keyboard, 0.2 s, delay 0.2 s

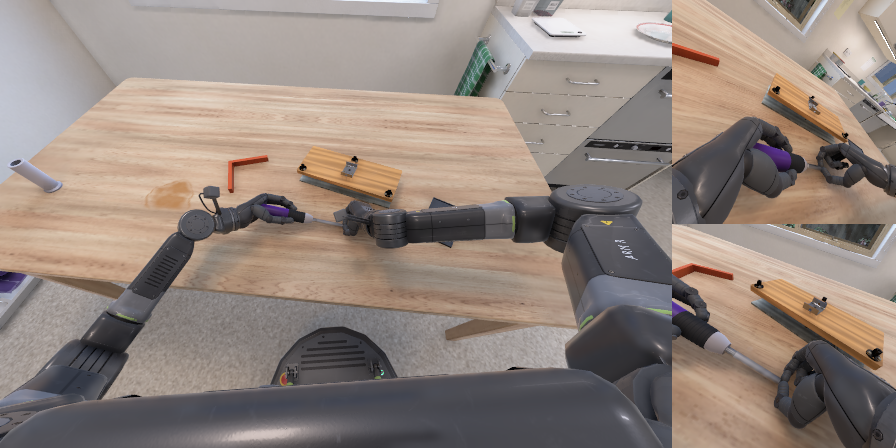R 28 565 349, -38 92 2, 2 -2 100, 0, tips 18 39 106, 19 52 108, 7 44 66, -10 42 59, -22 41 53. L -122 509 354, 93 35 -10, -4 -19 -98, 23, tips 15 -26 124, 24 -63 125, 7 -65 125, -11 -43 56, -22 -42 51. Base. Head -3 53. Camera 561, 0 84 54, 100 -1 0

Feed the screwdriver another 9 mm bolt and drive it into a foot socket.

R> d7 thumb 0 -1 0 index 0 1 0 middle 0 0 1 L> x15
